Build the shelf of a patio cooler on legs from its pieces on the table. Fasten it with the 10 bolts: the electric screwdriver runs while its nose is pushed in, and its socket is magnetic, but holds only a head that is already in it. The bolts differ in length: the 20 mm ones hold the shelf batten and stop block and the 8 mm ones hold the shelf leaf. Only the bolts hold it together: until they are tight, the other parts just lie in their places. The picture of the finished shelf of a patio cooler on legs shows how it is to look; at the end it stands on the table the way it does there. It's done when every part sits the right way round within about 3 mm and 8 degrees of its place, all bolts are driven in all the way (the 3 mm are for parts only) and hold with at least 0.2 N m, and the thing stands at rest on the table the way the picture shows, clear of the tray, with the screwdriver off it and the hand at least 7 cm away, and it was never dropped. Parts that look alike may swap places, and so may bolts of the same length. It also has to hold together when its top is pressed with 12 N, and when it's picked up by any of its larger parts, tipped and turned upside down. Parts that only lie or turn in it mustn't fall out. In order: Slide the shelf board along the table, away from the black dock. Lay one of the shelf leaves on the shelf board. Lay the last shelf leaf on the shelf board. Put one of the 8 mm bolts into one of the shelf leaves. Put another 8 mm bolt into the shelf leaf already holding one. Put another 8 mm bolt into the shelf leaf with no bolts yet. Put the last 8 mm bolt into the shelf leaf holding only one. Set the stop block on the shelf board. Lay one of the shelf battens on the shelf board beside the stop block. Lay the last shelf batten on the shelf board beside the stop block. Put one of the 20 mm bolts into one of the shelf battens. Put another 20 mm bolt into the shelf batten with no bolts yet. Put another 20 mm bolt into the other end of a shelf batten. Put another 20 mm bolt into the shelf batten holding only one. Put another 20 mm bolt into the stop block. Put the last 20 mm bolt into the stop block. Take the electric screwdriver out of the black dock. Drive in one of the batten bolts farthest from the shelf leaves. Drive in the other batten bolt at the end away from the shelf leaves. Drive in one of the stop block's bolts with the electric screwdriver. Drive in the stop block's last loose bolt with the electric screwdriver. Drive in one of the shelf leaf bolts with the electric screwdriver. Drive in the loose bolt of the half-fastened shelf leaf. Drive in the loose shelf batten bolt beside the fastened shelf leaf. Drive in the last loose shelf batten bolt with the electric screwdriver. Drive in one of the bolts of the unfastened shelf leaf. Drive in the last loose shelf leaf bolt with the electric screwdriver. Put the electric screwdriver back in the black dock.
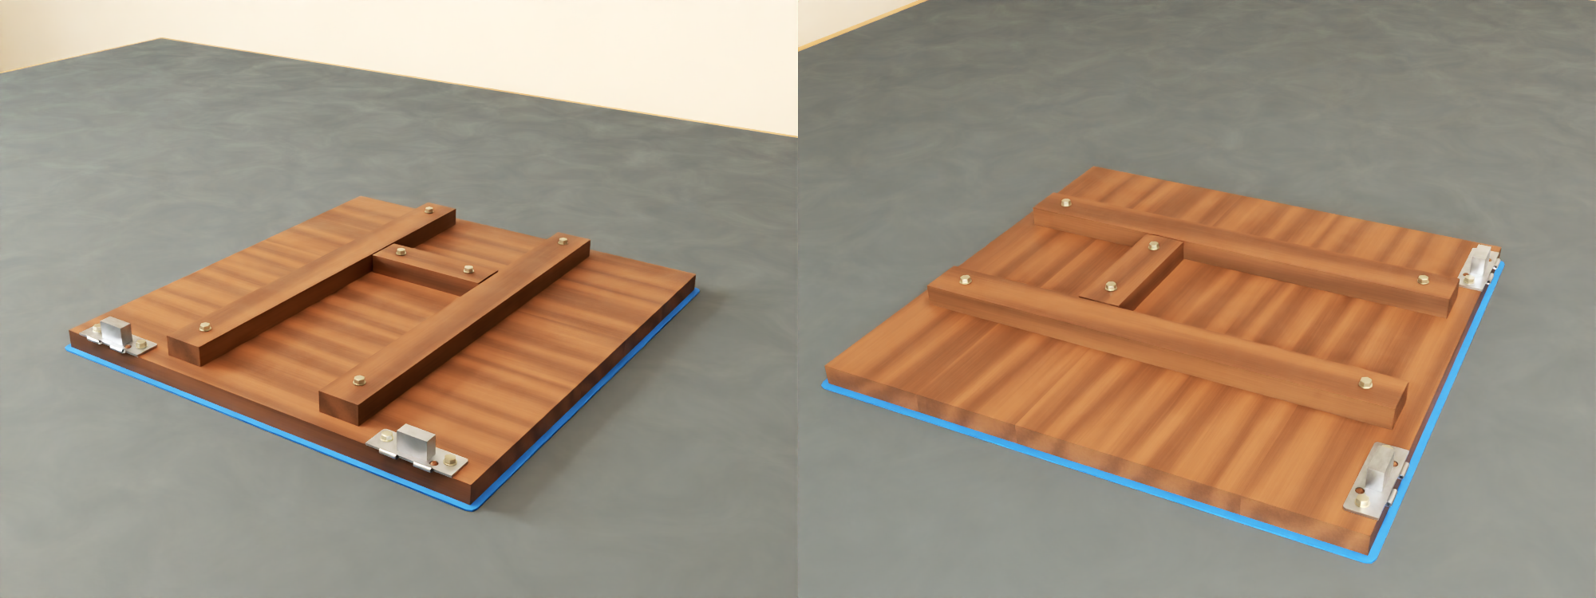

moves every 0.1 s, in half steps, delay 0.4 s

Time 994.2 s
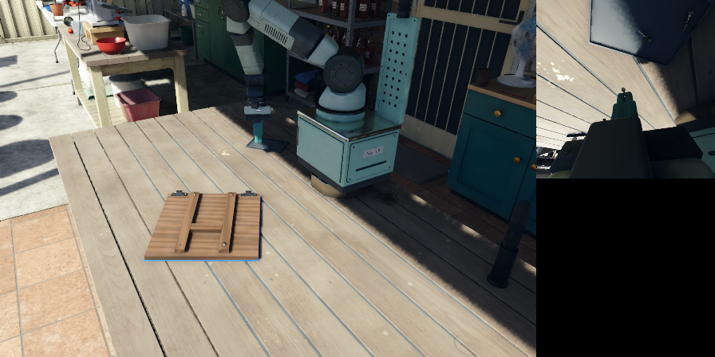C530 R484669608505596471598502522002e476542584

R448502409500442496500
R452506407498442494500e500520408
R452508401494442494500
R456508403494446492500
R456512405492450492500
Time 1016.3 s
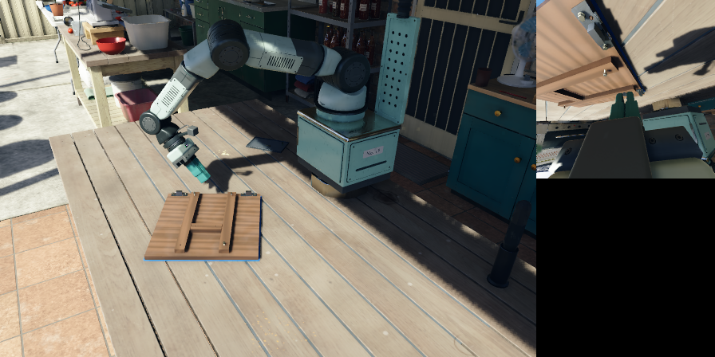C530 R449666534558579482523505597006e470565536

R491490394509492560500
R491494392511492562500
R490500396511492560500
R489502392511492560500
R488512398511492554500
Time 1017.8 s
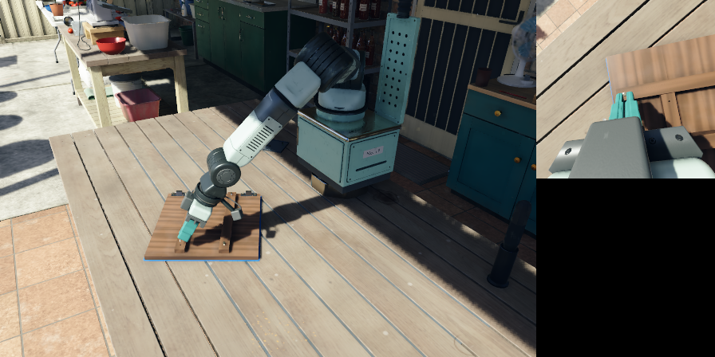C530 R442672471451587501501500600006e527563483

hold
hold
hold
hold
hold
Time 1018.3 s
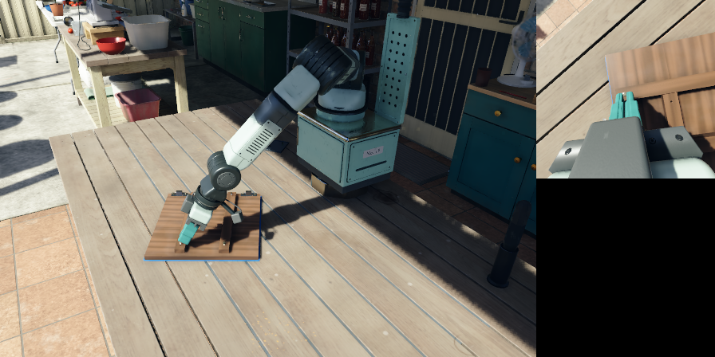C530 R442674471451587501501500600006e526564483

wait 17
R500500498
R500502498
hold
R502502498
hold
hold
R500502500
hold
R500500500
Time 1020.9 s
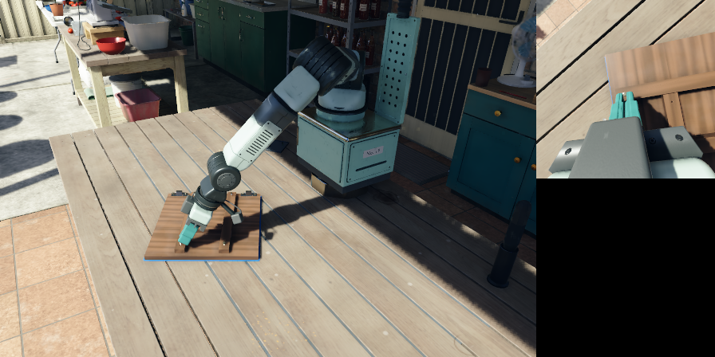C530 R442674470451587501501500600006e526564483

hold
hold
hold
hold
hold
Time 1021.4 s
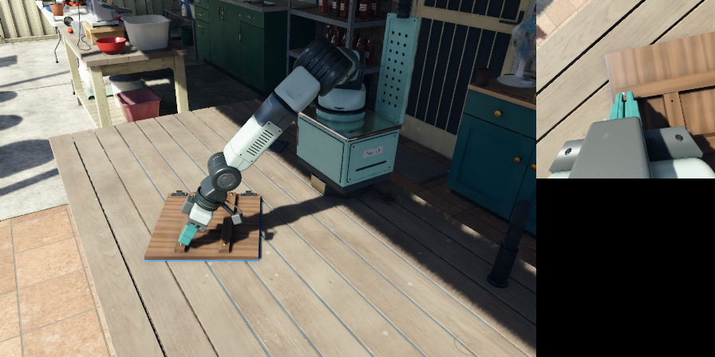C530 R442674470451587501501500600006e526564483

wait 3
R502498500
hold
R500498502
hold
hold
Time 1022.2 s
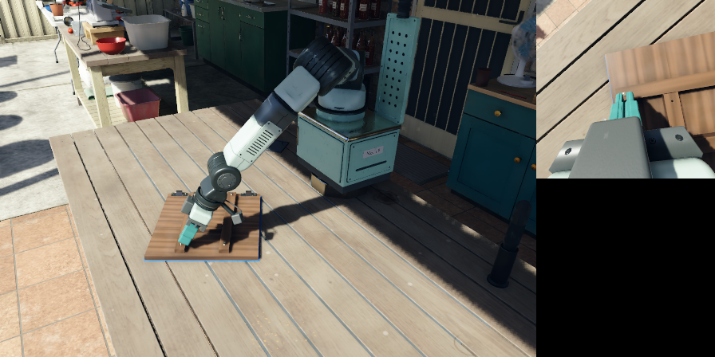C530 R442674470451587501501500600006e526564483

R500502500
hold
R498502500
R498502500
hold
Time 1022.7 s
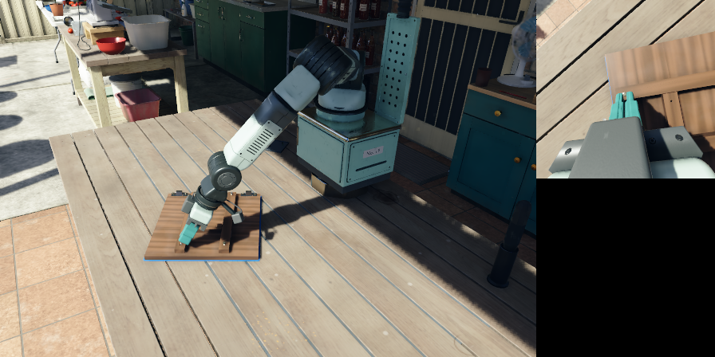C530 R442674471451587501501500600006e526564483

R500504500
hold
R500500500
hold
hold
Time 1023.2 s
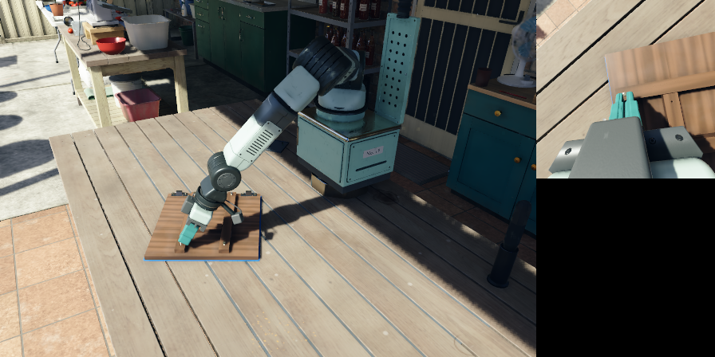C530 R442674471451587501501500600006e526564483

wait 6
R500498500
R500498498
hold
R500500498
hold
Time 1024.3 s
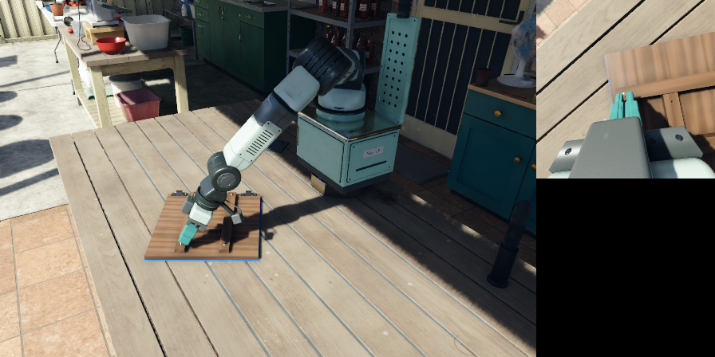C530 R442674471451587501501500600006e526564483

hold
R500502500
hold
R500502500
hold
R500502500
R500504500
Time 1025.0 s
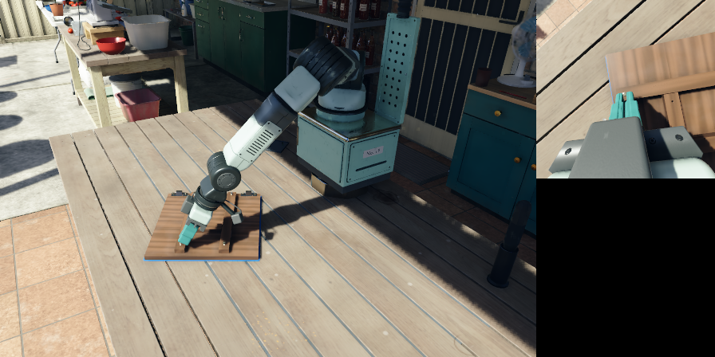C530 R442674470451587501501500600006e526564483

R500506500
R500500500
hold
hold
hold
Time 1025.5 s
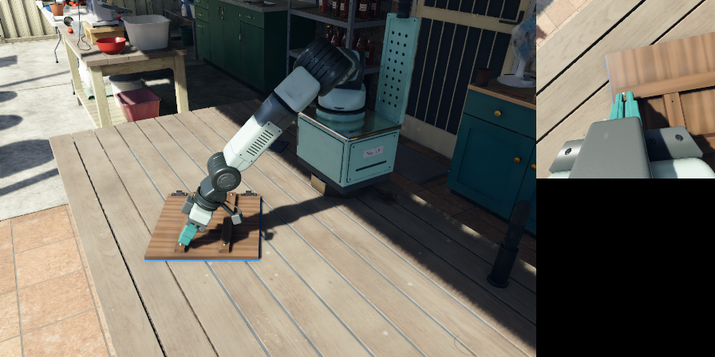C530 R442674470451587501501500600006e526565483

hold
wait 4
R500498500
hold
R500498502
hold
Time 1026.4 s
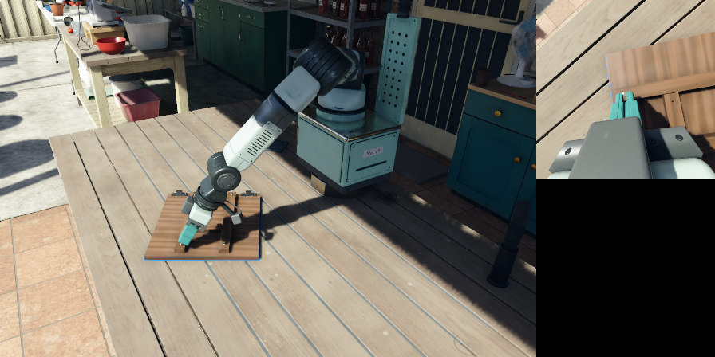C530 R442674470451587501501500600006e526564483

hold
R502502500
hold
R500502502
R500502502
hold
R500502500
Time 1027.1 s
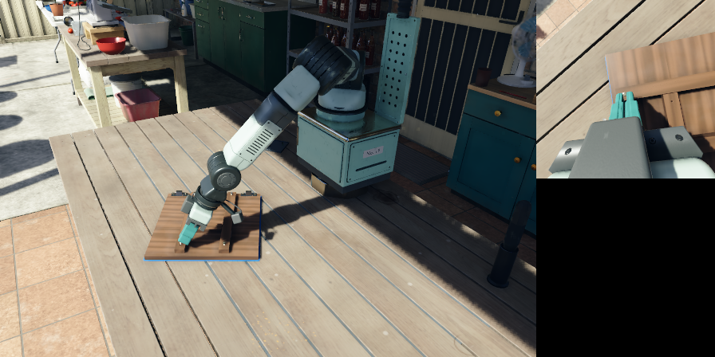C530 R442674470451587501501500600006e526564483

R500504500
R500506500
R500500500
hold
hold
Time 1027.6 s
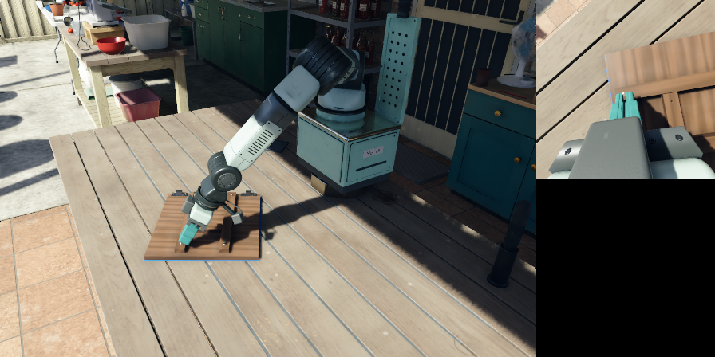C530 R442674471451587501501500600006e526564483

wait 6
R502498498
hold
R500498498
R498500500
hold
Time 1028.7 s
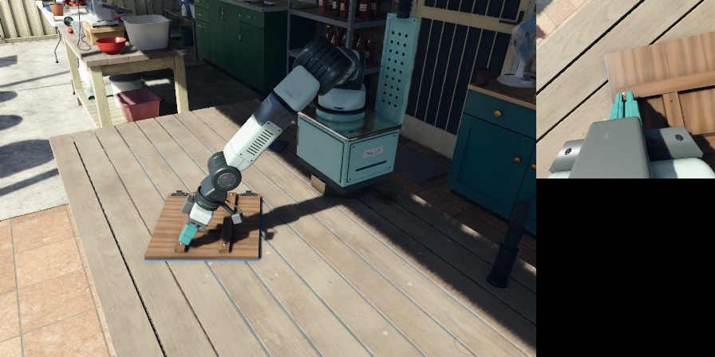C530 R442674471451587501501500600006e526564483

hold
R498502500
hold
hold
hold
R500502500
